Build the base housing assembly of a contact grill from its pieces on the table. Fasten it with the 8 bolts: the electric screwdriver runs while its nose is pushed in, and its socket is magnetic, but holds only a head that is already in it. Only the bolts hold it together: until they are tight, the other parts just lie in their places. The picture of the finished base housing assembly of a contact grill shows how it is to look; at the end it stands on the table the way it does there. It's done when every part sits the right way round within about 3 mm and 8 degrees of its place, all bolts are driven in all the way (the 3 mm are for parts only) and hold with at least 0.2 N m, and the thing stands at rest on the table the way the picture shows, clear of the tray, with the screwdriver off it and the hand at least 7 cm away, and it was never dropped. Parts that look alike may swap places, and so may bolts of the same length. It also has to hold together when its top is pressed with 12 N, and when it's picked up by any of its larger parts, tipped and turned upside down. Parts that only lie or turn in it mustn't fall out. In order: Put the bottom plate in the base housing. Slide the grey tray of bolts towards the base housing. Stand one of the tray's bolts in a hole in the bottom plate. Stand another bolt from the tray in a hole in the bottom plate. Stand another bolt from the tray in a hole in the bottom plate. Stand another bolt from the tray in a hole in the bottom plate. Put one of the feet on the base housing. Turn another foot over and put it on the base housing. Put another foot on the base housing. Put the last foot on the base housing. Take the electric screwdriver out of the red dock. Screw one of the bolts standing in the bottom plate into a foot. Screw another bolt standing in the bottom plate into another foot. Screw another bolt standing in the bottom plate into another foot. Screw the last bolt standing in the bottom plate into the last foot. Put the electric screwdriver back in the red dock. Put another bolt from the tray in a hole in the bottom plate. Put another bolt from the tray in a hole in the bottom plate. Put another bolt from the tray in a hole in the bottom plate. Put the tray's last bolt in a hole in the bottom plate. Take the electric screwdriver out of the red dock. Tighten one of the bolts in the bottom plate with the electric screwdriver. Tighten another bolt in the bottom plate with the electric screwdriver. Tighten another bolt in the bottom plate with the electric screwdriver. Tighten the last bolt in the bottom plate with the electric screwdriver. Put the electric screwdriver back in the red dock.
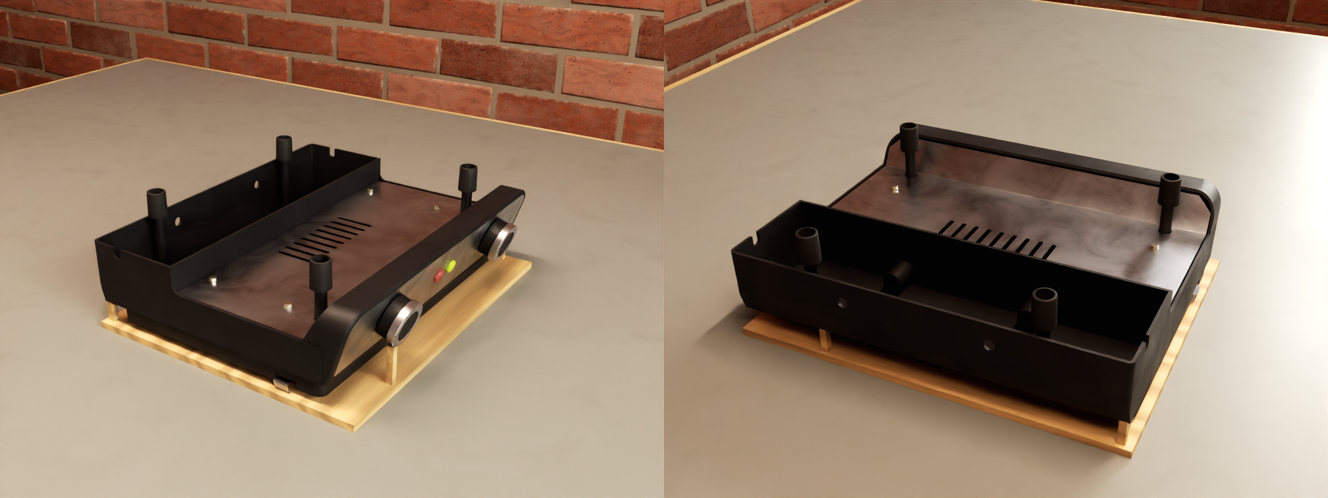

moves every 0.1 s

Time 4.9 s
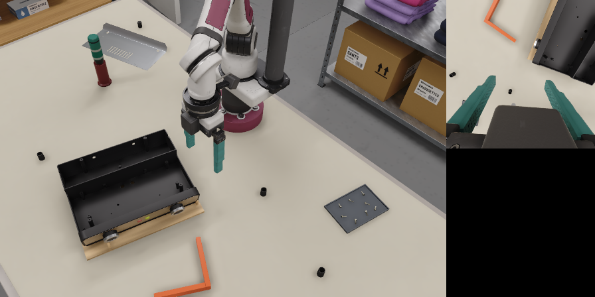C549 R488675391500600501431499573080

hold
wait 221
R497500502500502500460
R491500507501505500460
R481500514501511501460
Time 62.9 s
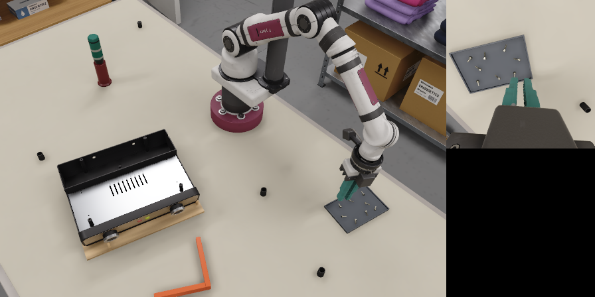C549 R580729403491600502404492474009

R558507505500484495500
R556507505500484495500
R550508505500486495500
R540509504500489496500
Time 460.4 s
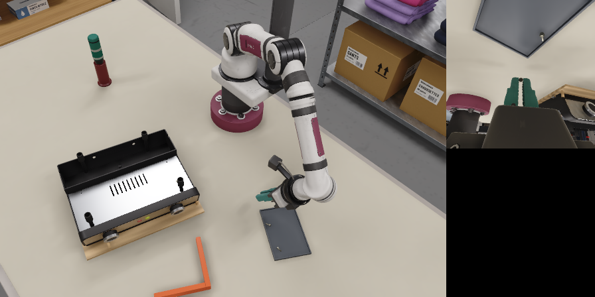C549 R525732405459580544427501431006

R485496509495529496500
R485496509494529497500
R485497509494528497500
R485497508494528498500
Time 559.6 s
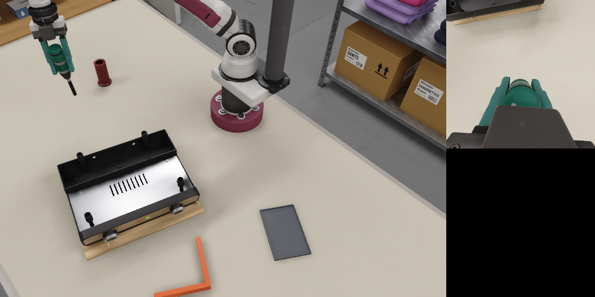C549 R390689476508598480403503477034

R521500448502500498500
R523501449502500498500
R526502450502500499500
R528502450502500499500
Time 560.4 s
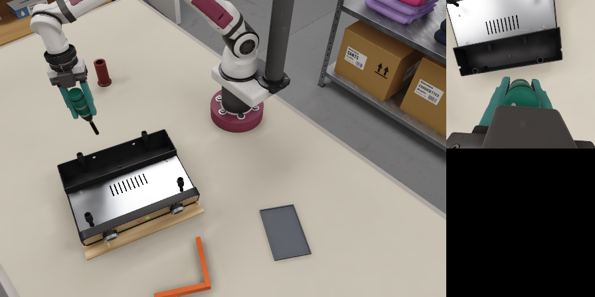C549 R414691436510599488403508478034

R546501465502500499500
R549501471503500498500
R551501478503500498500
R554501484502500498500
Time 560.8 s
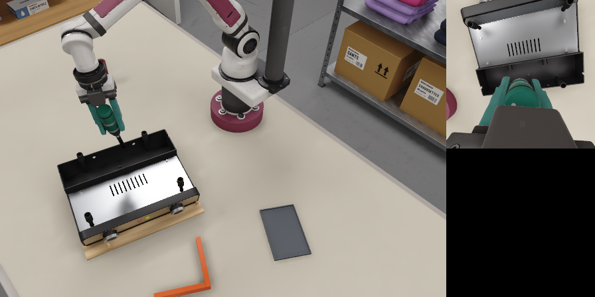C549 R434692425511599492403509478034

R555501489502500498500
R553501492503500498500
R545504494503500498500
R534508495502500498500
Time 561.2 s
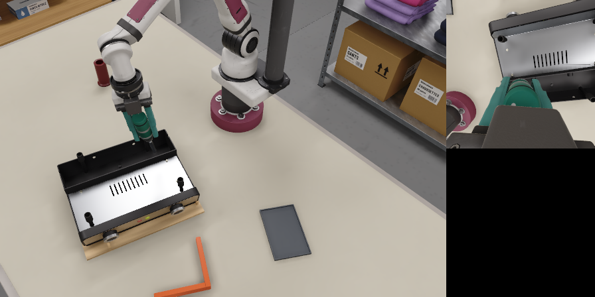C549 R454693422512599496403511479034

R520513497
R510514499
hold
R501502500
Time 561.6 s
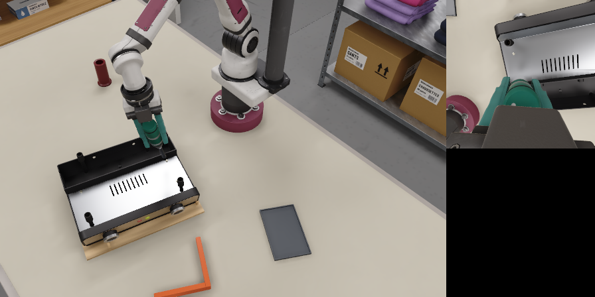C549 R458698421513599496403512479034

hold
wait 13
R500503501
R501508502
R502512503
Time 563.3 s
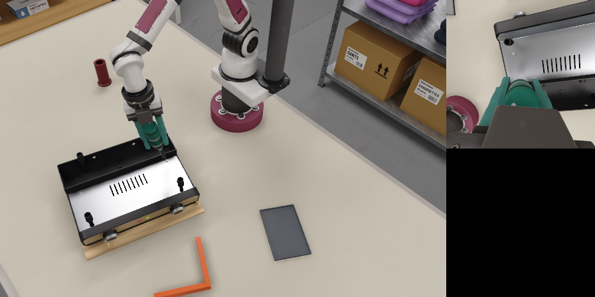C549 R458700422513599496403512479034

R502512504
R502509503
R501505502
R501503501
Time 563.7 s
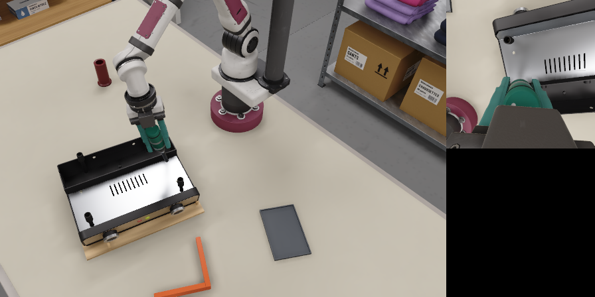C549 R458704423513599496403512479034

R500501501
R500500501
R499500502
R500500505497500501500
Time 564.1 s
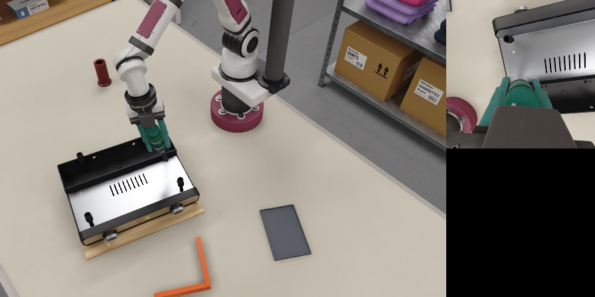C549 R458704423513599495403512479034

R502498509492500503500
R504498511488500504500
R504498511487500504500
R503499510488500504500
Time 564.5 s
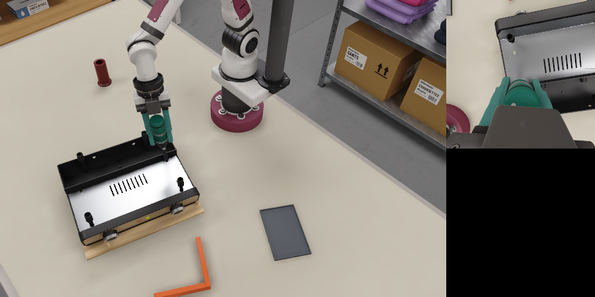C549 R460703428508597478403503478034

R502499510490500504500
R502499507493500502500
R501501503
hold
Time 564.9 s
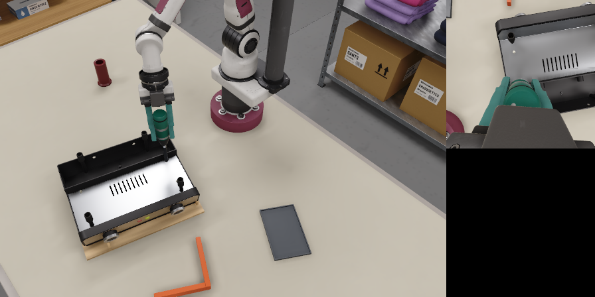C549 R460703430505595470403498478034

hold
hold
hold
hold
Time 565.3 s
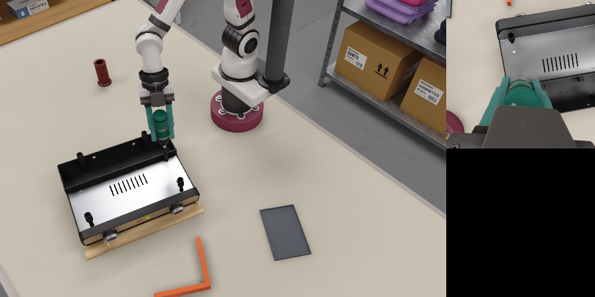C549 R460703430505595470403498478034

hold
R500502500
R500504500
R500505500
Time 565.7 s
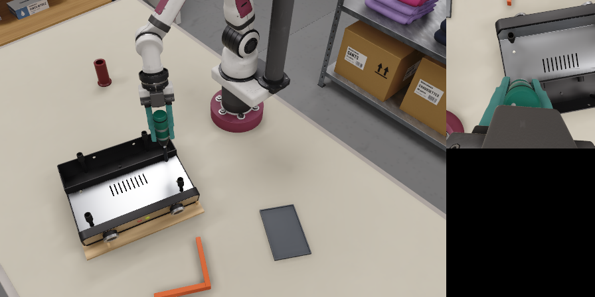C549 R460703430505595470403498478034

hold
R501504500
R501504500
R500505500
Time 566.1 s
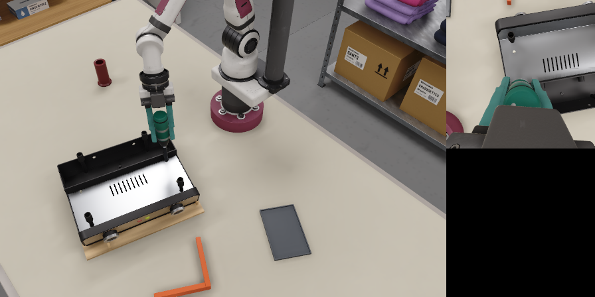C549 R461704430505595470403498478034

hold
R500505500
hold
hold
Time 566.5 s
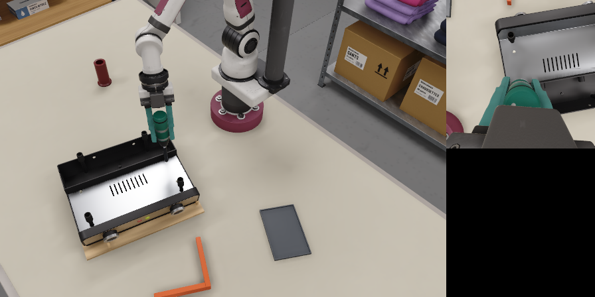C549 R460704430505595470403498478034

R501506500
hold
hold
R500505499
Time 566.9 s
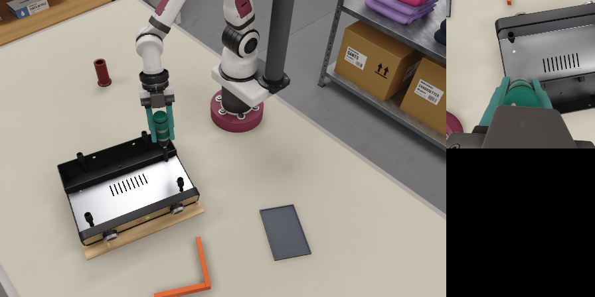C549 R460704430505595470403498478034

hold
hold
hold
hold
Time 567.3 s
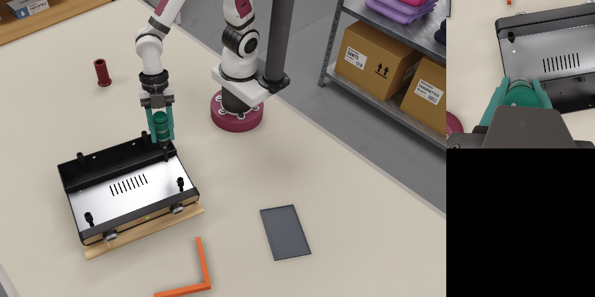C549 R460704430505595470403498478034

hold
hold
hold
hold
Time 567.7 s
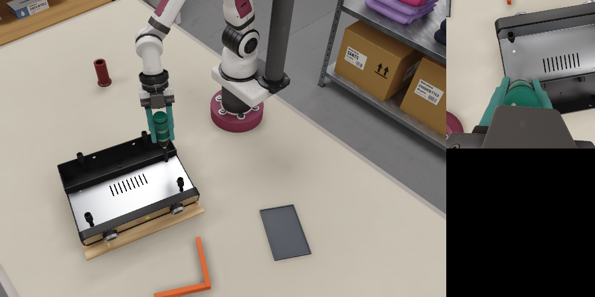C549 R460704430505595470403498478034

R501505500
hold
hold
R500505500
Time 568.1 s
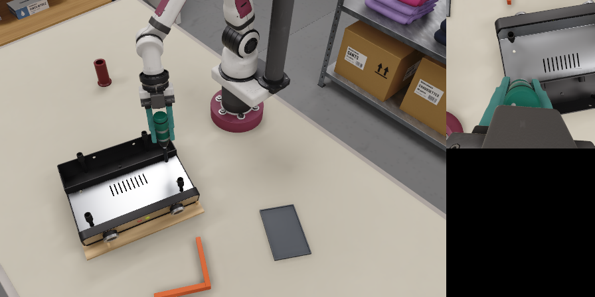C549 R460704430505595470403498478034

hold
R500506500
hold
hold
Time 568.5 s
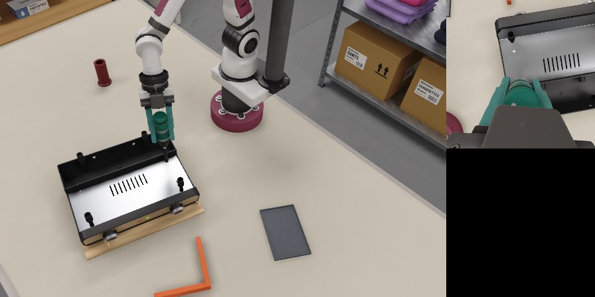C549 R460705430506595470403498478034

R501505500
hold
hold
R500505499
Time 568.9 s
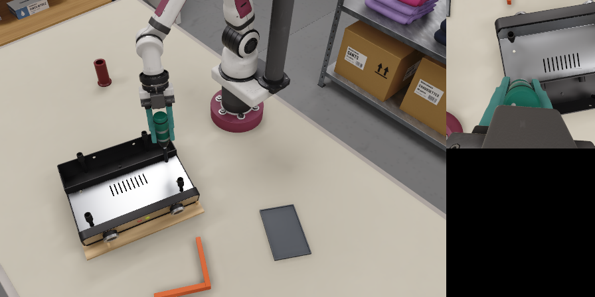C549 R460705430505595470403498478034

hold
R500505500
R501505500
hold
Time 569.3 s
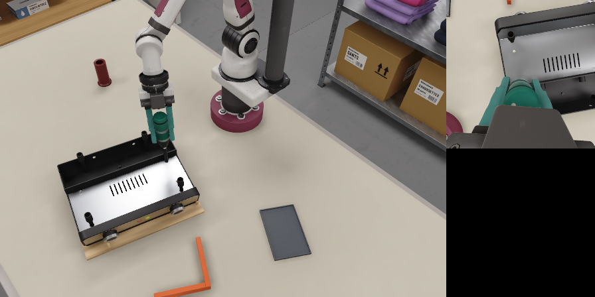C549 R460705430505595470403498478034

hold
hold
R500505500
hold
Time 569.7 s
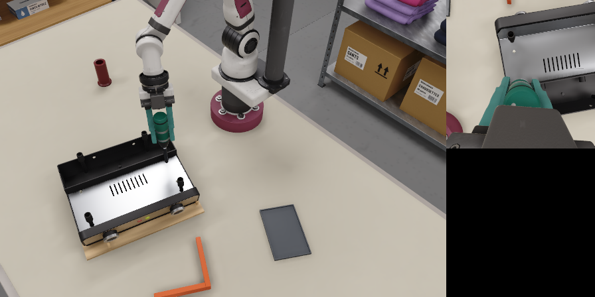C549 R460705430505595470403498478034

hold
hold
hold
R501506500
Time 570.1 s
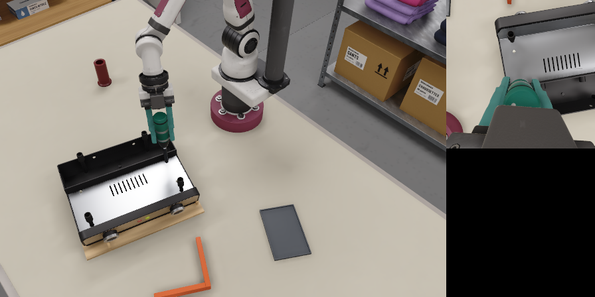C549 R460705430505595470403498478034

hold
R501505500
hold
hold
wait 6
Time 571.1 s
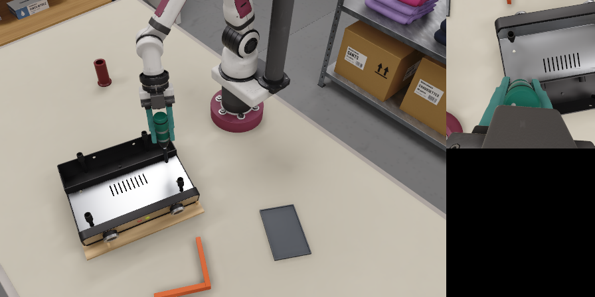C549 R460705430505595470403498478034

hold
hold
hold
hold
hold
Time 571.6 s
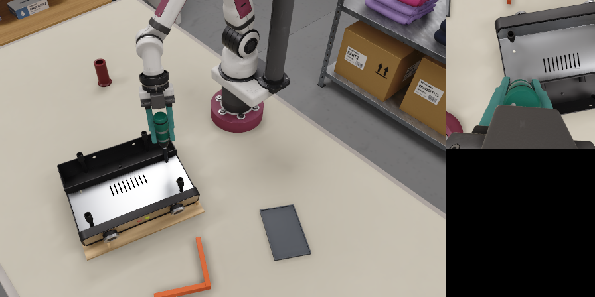C549 R460705430505595470403498478034

hold
hold
hold
hold
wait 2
